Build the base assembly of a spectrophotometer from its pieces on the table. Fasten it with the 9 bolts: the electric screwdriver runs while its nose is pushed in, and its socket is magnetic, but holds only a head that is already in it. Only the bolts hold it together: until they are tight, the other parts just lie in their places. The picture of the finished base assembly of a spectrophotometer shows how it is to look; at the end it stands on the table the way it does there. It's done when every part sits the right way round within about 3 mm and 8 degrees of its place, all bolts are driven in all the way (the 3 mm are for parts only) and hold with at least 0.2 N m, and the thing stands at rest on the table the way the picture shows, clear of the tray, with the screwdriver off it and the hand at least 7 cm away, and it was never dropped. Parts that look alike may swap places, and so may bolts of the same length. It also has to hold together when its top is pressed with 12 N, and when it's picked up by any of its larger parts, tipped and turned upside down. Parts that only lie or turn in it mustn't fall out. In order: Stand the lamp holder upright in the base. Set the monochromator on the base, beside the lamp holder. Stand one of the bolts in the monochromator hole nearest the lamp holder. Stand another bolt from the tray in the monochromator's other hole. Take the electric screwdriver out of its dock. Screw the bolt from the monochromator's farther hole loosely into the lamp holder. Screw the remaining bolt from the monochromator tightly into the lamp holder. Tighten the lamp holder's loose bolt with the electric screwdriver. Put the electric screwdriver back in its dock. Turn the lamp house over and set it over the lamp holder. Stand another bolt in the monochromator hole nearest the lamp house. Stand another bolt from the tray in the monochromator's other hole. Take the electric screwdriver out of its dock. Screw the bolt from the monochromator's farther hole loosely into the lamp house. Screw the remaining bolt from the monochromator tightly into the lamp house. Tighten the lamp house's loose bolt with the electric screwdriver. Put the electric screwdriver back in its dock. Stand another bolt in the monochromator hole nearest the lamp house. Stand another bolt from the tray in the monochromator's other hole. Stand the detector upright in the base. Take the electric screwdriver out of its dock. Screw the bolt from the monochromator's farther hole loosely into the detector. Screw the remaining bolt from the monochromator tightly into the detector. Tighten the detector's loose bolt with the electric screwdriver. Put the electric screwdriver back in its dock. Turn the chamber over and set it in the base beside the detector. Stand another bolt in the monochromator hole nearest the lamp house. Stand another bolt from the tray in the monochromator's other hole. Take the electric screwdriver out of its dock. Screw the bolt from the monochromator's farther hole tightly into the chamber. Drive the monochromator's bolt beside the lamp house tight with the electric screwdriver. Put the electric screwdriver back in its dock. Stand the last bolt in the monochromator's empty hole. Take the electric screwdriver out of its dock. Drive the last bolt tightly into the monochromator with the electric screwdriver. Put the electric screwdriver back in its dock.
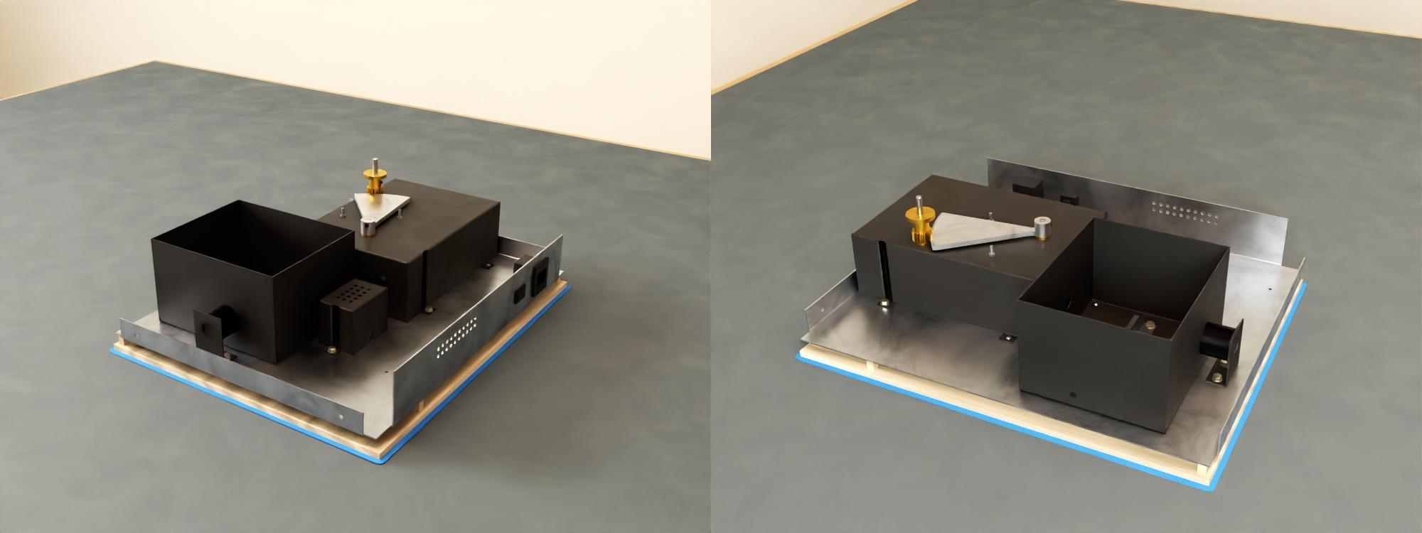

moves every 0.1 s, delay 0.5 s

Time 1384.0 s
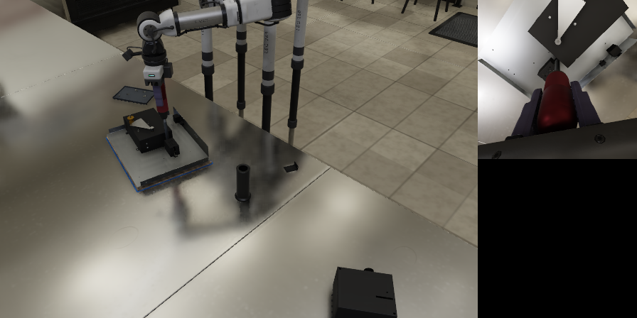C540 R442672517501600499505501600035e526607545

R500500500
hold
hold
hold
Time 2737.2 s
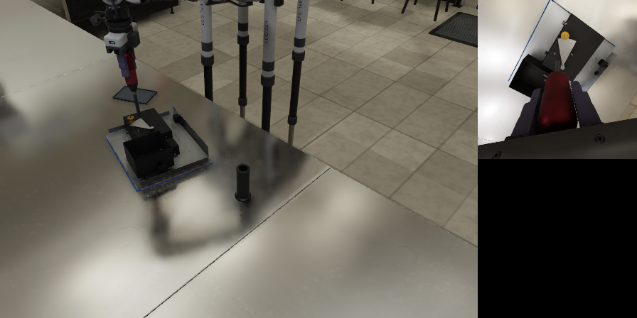C540 R418648521501600501525499597036e508591540

R490529508500503501500
R495523504500501500500
R498515502
R499507501
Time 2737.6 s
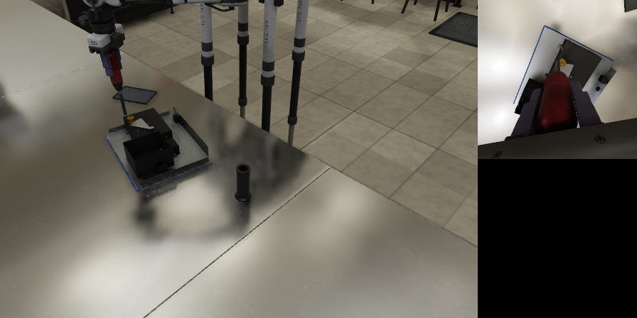C540 R405654530502600501536499593036e495593536

hold
hold
hold
hold
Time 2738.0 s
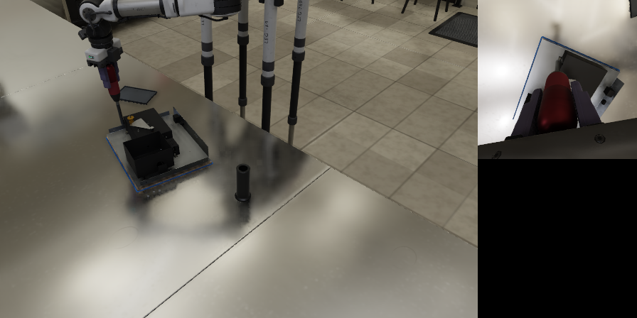C540 R401666533502600501539498592036e490599533

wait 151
R501501500
R502503501
R503507502500500501500
R503509501
R503509501
R503507501
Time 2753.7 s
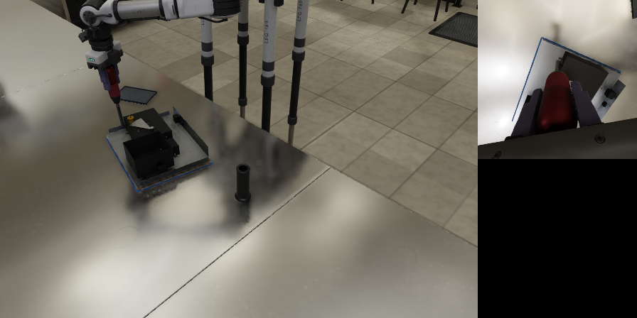C540 R401667533502600501539498592036e490600533

R502504501
R501501500
hold
R500499500
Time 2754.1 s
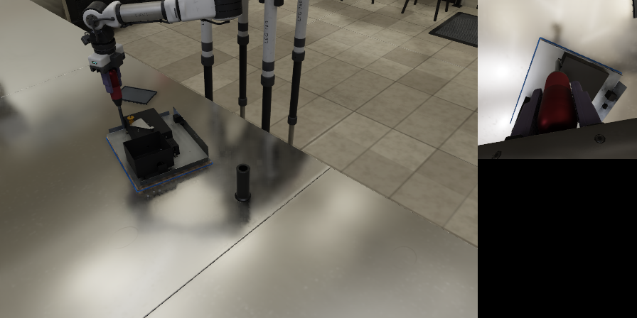C540 R402670534501600501539499592036e491601533

hold
hold
hold
hold
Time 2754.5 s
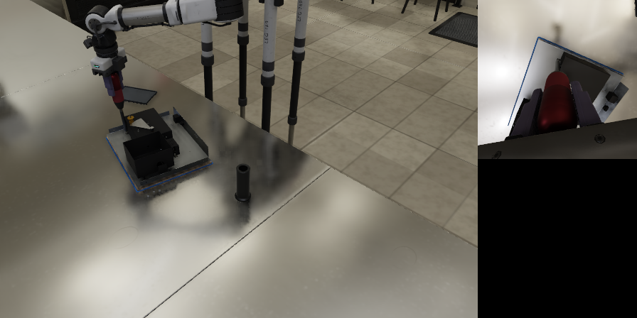C540 R403673534501600501539499592036e492603533

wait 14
R500499501
hold
R500499501
hold
hold
hold
hold
hold
hold
hold
hold
hold
hold
hold
hold
hold
R500501500
R500503500
R500505500e501508500
R500505500
R500498500e500497500
hold
hold
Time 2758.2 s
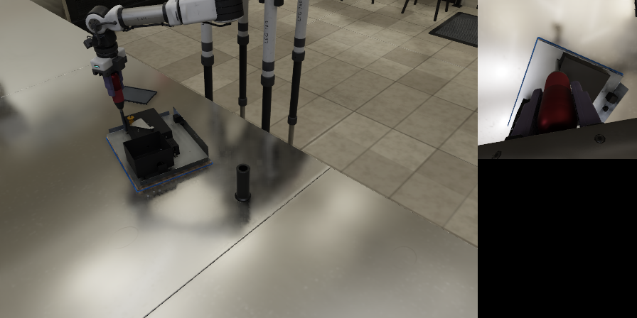C540 R402673534501600501539499592036e492603533

hold
hold
hold
hold
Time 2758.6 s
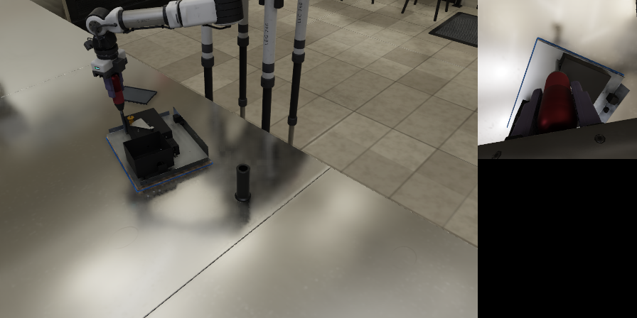C540 R402674534501600501539499592036e492604533

hold
hold
hold
hold
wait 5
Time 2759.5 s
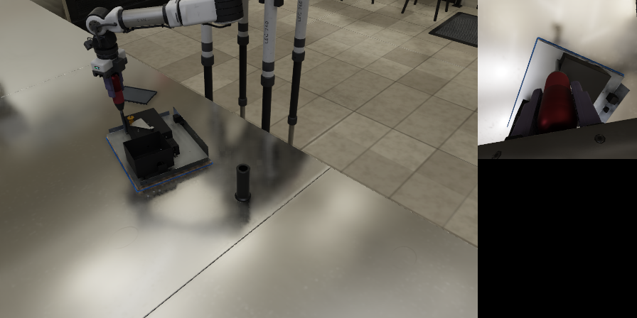C540 R402674534501600501539499592036e492603533

hold
hold
hold
hold
hold
hold
hold
hold
hold
hold
hold
hold
hold
R500500500
R500501500
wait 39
R500501500
R500503500
R500505500
hold
hold
hold
hold
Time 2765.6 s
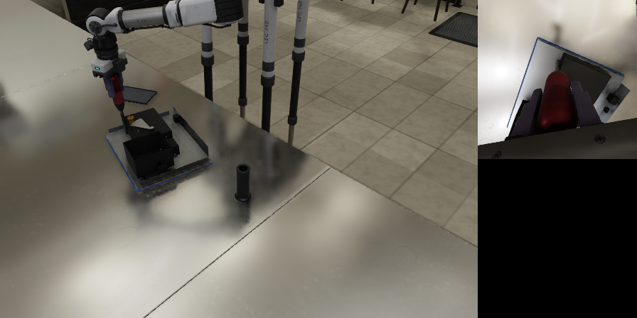C540 R402675534501600501539499592036e492604533

hold
hold
hold
hold
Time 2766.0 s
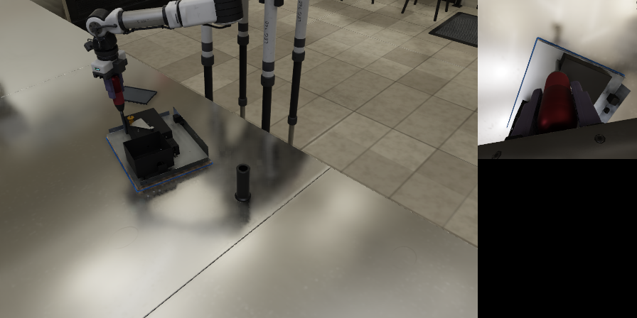C540 R402675534501600501539499592036e491604532

hold
hold
hold
hold
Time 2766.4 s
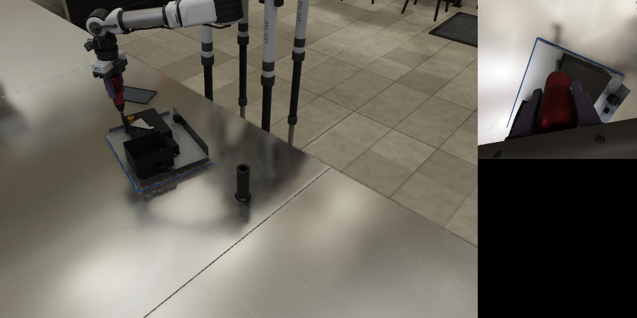C540 R402675534501600501539499592036e491604532

hold
hold
hold
hold
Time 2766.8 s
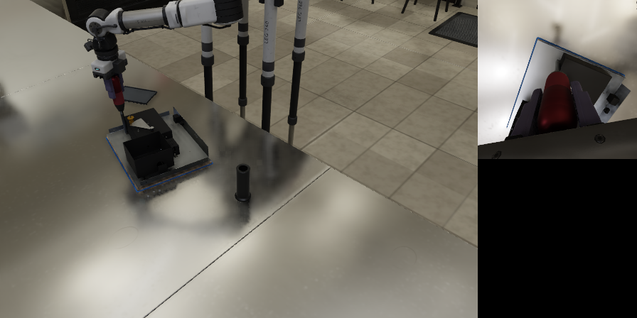C540 R402675534501600501539499592036e491604532

hold
hold
hold
hold
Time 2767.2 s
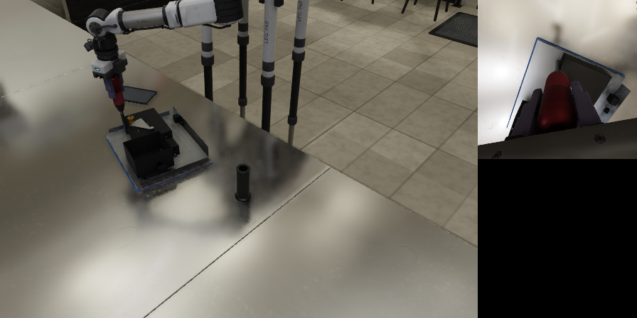C540 R402675534501600501539499592036e491604532

hold
hold
hold
hold
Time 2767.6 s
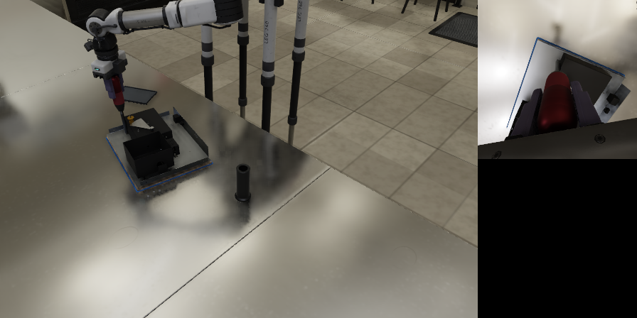C540 R402675534501600501539499592036e491604532

hold
hold
hold
hold
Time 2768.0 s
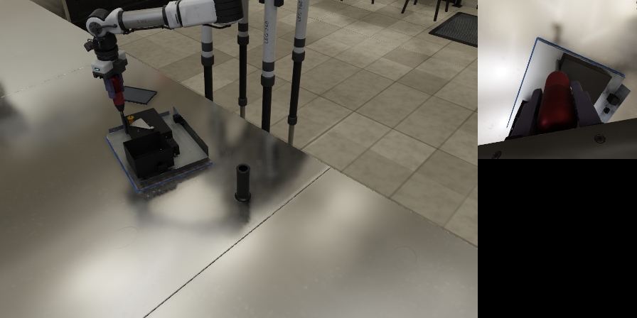C540 R402675534501600501539499592036e491604532

hold
hold
hold
R501503500
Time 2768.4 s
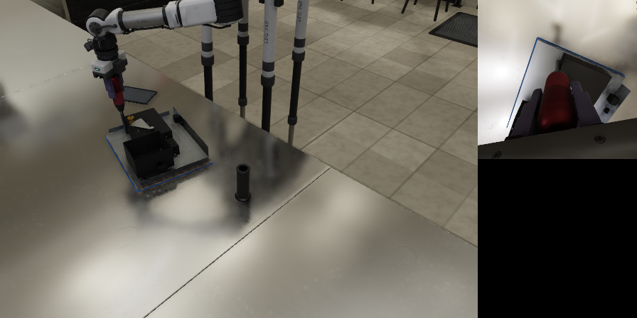C540 R402675534501600501539499592036e491604532

hold
R500503501
hold
R500503500
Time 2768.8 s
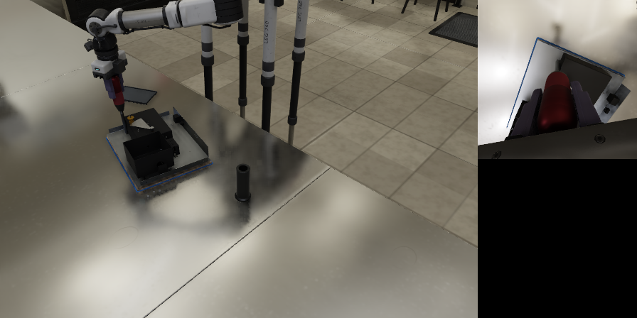C540 R402675534501600501539499592036e491604532

hold
hold
R500503500
R500504500
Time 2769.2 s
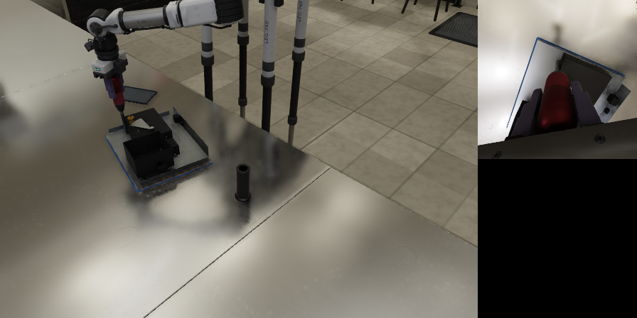C540 R402675534501600501539499592036e492604533

hold
hold
R500499500
hold
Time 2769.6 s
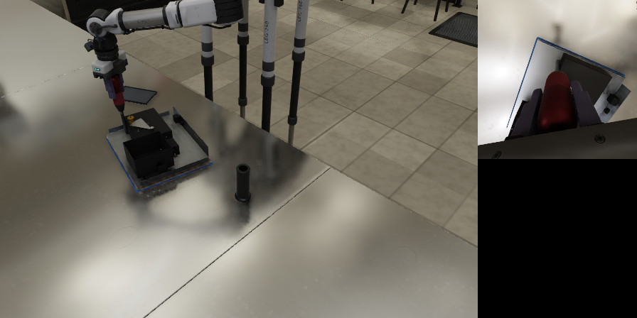C540 R402675534501600501539499592036e492604532

hold
hold
hold
hold
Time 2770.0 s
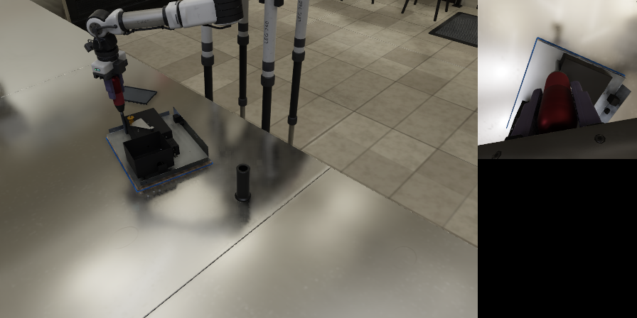C540 R402676534501600501539499592036e491604532

hold
R500499500
R500497500
hold
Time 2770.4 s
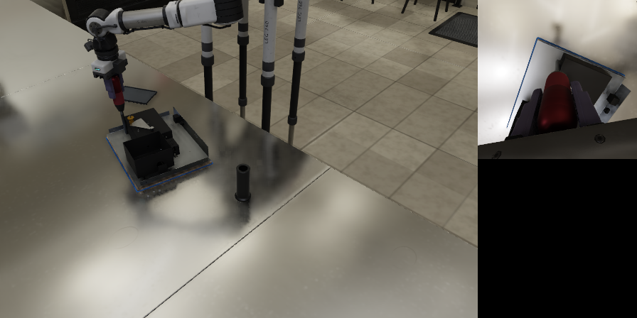C540 R402675534501600501539499592036e492604532

hold
hold
hold
hold
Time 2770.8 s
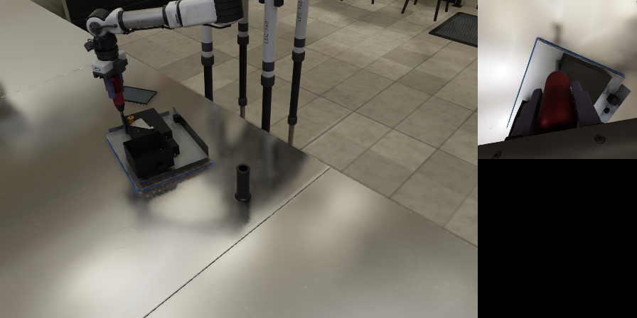C540 R402675534501600501539499592036e492604533

hold
hold
hold
hold
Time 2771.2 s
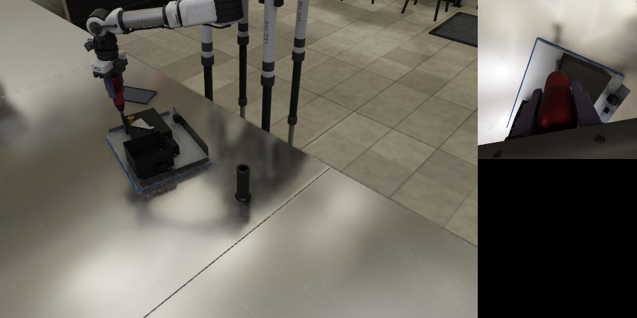C540 R402675534501600501539499592036e492604533

hold
hold
hold
hold
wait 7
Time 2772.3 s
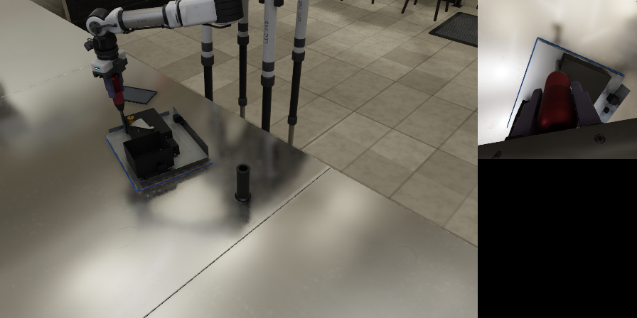C540 R402675534501600501539499592036e492604533

hold
hold
hold
R500500500
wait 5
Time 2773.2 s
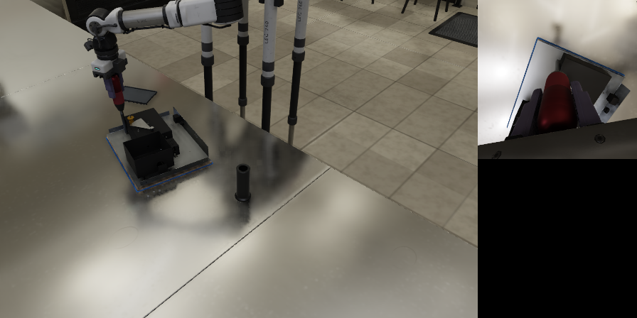C540 R402675534501600501539499592036e492604533

hold
hold
hold
hold
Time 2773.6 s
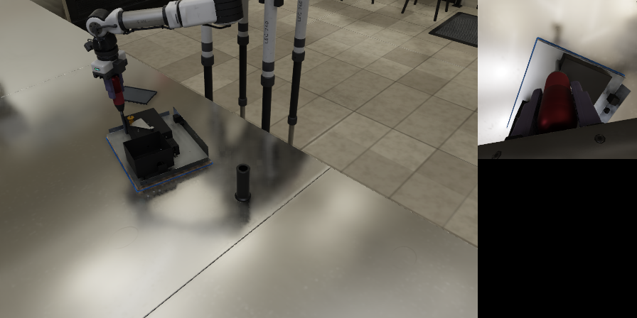C540 R402675534501600501539499592036e492604533

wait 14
R500499500
R500500500
hold
hold
hold
hold
hold
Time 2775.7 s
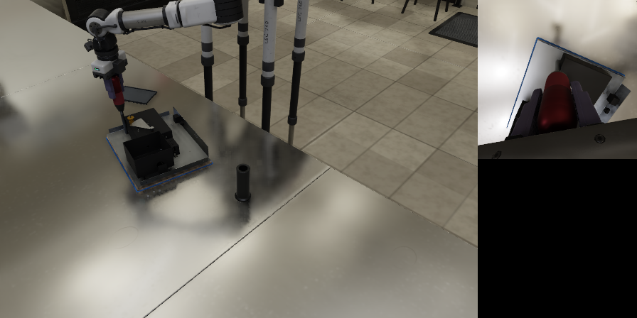C540 R402675534501600501539499592036e492604533

hold
hold
hold
hold
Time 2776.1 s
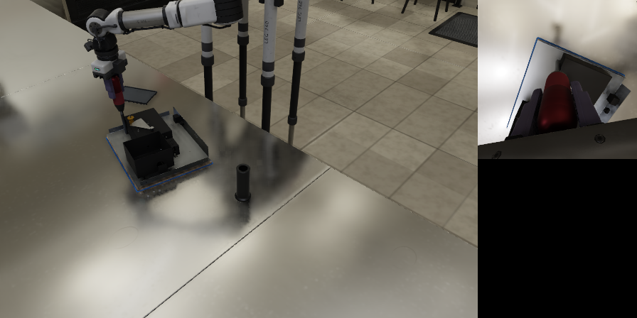C540 R402675534501600501539499592036e491604533

hold
hold
hold
hold
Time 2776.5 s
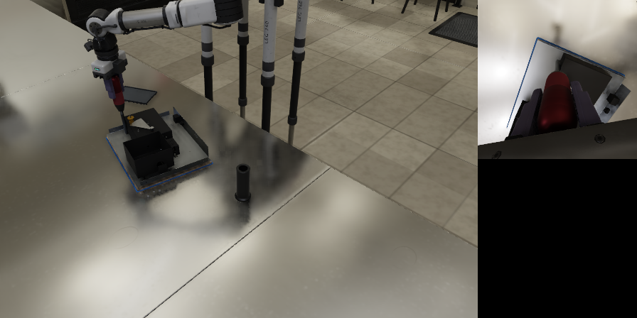C540 R402675534501600501539499592036e491604533

hold
hold
hold
hold
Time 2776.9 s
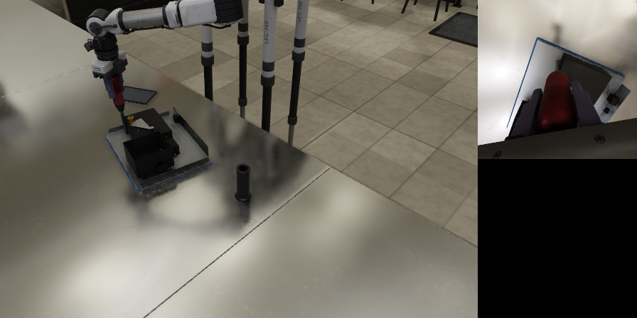C540 R402675534501600501539499592036e492604533

hold
hold
hold
hold
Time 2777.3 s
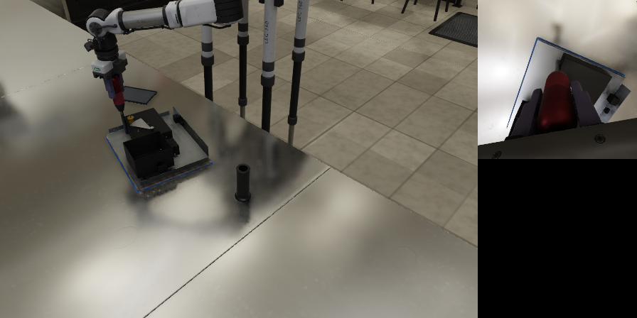C540 R402675534501600501539499592036e492604533

hold
hold
hold
hold
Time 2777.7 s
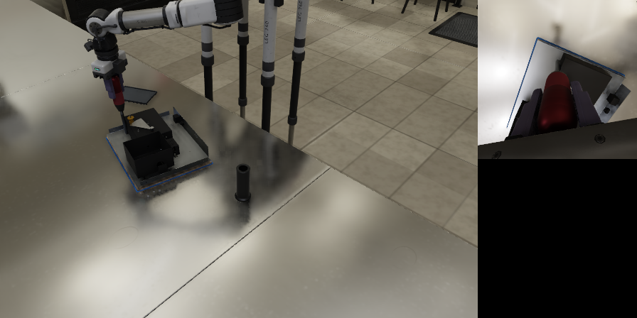C540 R402675534501600501539499592036e492604533

hold
hold
hold
hold
